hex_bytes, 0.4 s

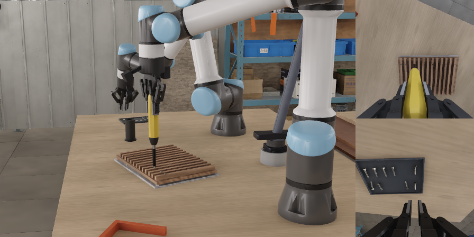R -252 466 2265, -11 95 29, -94 -1 -33, 12. L -77 307 1480, 0 100 1, -49 -1 87, 29. Camera 539, 0 23 97, 100 0 0

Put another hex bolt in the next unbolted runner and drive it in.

800800800800800800DAD80080081E800800800C5F
